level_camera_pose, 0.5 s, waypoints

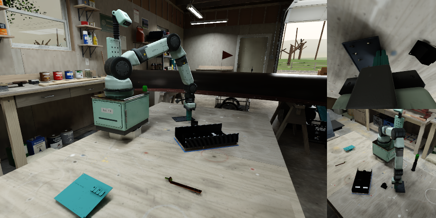R 186 401 1225, 0 100 1, 28 1 -96, 3. Camera 418, 0 26 97, 100 -1 0
R547600556500600501528501404003

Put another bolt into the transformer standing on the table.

R545600553500600500530500404000
